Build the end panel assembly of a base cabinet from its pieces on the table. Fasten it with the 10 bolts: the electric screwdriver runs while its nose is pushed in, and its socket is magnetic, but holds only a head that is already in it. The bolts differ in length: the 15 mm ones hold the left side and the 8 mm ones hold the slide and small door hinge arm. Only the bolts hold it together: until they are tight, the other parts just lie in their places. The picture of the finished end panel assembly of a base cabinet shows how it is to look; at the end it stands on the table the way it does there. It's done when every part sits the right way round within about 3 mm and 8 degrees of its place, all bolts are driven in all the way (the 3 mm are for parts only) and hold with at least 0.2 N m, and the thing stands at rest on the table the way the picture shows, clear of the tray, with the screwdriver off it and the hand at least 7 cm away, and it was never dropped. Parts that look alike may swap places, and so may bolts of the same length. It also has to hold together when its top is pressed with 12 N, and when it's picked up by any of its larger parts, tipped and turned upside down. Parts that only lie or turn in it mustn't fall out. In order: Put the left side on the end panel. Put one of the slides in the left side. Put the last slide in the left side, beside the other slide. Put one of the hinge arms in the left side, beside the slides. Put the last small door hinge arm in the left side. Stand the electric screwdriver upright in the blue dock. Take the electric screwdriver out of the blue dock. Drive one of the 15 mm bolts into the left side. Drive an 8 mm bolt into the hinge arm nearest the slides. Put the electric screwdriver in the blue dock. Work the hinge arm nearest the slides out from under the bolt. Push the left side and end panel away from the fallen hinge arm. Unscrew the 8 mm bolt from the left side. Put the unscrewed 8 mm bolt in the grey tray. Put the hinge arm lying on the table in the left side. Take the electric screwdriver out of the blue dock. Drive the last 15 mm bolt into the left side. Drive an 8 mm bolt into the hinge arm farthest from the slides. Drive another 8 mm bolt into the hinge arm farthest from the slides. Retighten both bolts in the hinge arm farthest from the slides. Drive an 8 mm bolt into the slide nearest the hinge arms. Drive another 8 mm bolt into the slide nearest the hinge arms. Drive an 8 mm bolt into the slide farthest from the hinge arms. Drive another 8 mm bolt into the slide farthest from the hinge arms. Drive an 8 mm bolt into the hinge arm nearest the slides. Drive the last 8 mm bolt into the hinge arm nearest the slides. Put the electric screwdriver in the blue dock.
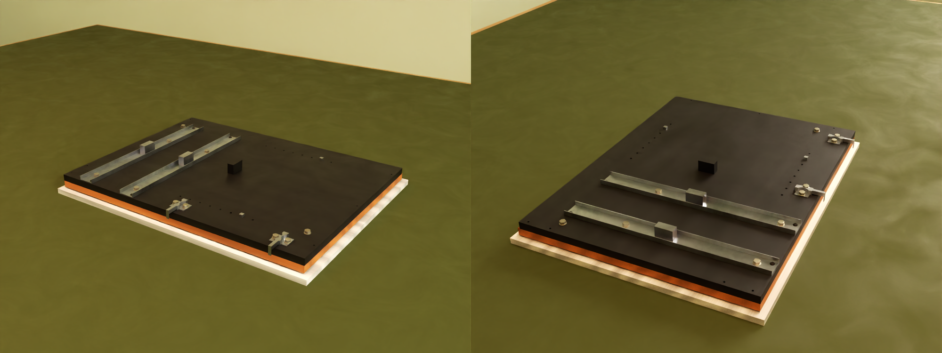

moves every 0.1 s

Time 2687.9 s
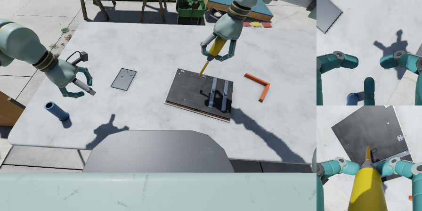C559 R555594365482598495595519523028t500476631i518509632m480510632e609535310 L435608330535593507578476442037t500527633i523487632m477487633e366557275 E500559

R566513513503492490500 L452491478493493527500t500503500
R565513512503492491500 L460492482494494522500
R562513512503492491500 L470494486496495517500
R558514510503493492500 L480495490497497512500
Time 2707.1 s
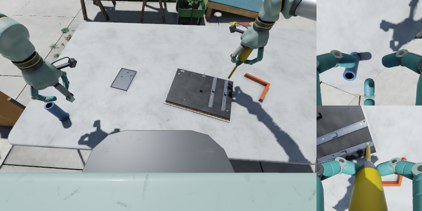C559 R593608374501600500593499538028t500477631i518510631m481510632e614539307 L416605322500600500587500451043t500530633i526485632m474485633e365551273 E500559

Rt499521486
Rt499521486
Rt499521486
Rt499521486
Rt499521486
Rt499521486
Rt499521486
Rt499521486
Rt499521486m527483474
Rt499521486
Rt499521486
Rt499521486
Rt499521486
Rt499521486i479488484
Rt499521486
Rt499521486
Rt499521486
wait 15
Ri480488484
Rt499521487
Rt499521486
Rt499521486m527482473
Rt499521486
Rt499521486
Rt499521486m527482474
Rt499521486
Rt499521486
Rt499521486
Rt499521486
Rt499521486
Rt499521486
Rt499521486
Rt499521486
Rt499521486
Rt499521486
Rt499521486
Rt499521486
Rt499521486m527482473
Rt499521486
Rt499521486
Rt499521486
Rt499521486
Rt499521486
Rt499521486
Rt499521486
Rt499521486
Rt499521486
Rt499521486
Rt499521486m526482473
Rt499521486
Rt499521487
Rt499521487m526482474
Rt499521486
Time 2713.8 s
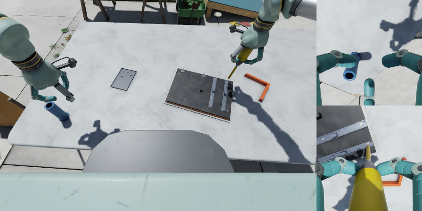C559 R593608374501600500593499538028t500476631i518510632m481510632e614539307 L416605322500600500587500451043t500530633i526485632m474485633e365551273 E500559

hold
Rt499521486 B500500499
Ri479489485 B497501489
B492502472
B488502454
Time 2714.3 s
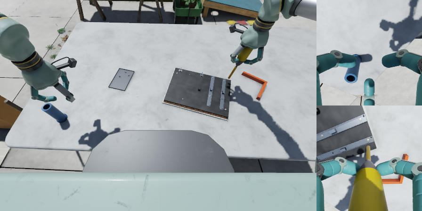C560 R595609372501600499593499537028t500477631i518510632m481510632e615539304 L417605322500600500587499450043t500530633i526485632m474485633e365551274 E500559

B486503447
B487503450
Rt499521486 B490502463
Rt499521486 B495501480
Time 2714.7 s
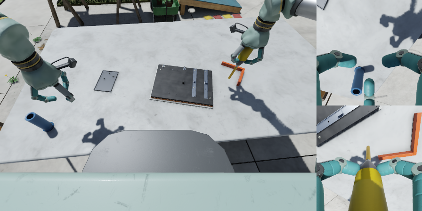C558 R593607372500600500593499536028t500477631i518510632m481510632e612538305 L414604324500600500586500449043t500530633i526485632m474485633e362550278 E500559

Rt499521486 B497500484
Rt499521486 B494500472
Rt499521486 B490501455
Rt499521486 B488502447
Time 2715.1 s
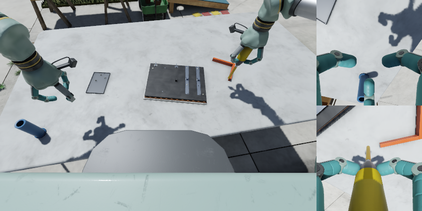C559 R594606372501600499593499536028t500477631i518510632m481510632e614536304 L415602324501600499586499449043t500530633i526485632m474485633e364548276 E500558

Rt499521486 B489501450
Rt499521486 B492500462
Rt499521486 B496500480
Rt499521486 B498501484
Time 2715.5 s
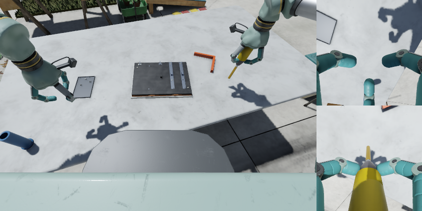C559 R589604373500600500593500537028t500477631i518510632m481510632e609535306 L411600322500600500587500451043t500530633i526485632m474485633e359547275 E500559

Rt499521486 B498501473
B497502455
B496502447
B495502450
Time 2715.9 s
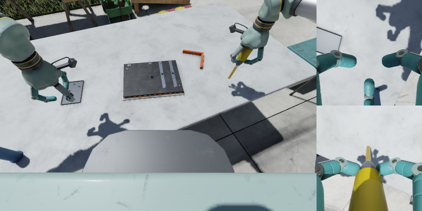C559 R594605375501600500593499536028t500477631i518510632m481510632e616535305 L415601327501600500586499450043t500530633i526485632m474485633e365547281 E500559

Rt499521486 B496501463
Rt499521486 B498501482
Rt499521486
Rt499521486
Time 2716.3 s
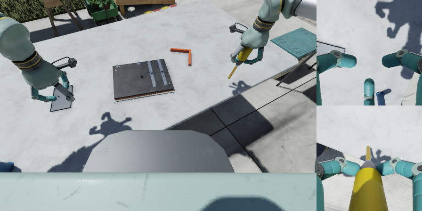C559 R591603370500600500593500537028t500477631i518510632m481510632e610534303 L413599321500600500587500450043t500530633i526485632m474485633e361546273 E500559

Rt499521486
Rt499521486
Rt499521486
Rt499521486
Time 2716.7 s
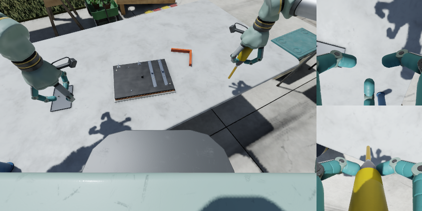C559 R589606370501600500593499537028t500477631i518510632m481510632e609537303 L411603320500600500587500451043t500530633i526485632m474485633e359549272 E500559

Rt499521486
Rt499521486
Rt499521486
Rt499521486
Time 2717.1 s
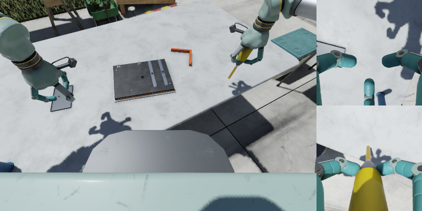C559 R589606370501600500593499537028t500477631i518510632m481510632e609537303 L411603320500600500587500451043t500530633i526485632m474485633e359549272 E500559

Rt499521486
Rt499521486
Rt499521486
Rt499521486
Rt499521486
Rt499521486
Rt499521486
Rt499521486
Rt499521486
Rt499521486
Rt499521486
Rt499521486
Rt499521486
Rt499521486
Rt499521486
Rt499521486
Rt499521486
Rt499521486
Rt499521486
Rt499521486
Rt499521486
Rt499521486
Rt499521486
Rt499521486
Rt499521486
Rt499521486
Rt499521486
Rt499521486
Rt499521486
Rt499521486
Rt499521486
Rt499521486
Rt499521486
Rt499521486
Rt499521486
Rt499521486
Rt499521486
Rt499521486
Rt499521486
Rt499521486 L500499499500499500500
Rt499521486 L498500501500496500500
Rt499521486 L495502505500491500500
Rt499521486 L490506510500484499500
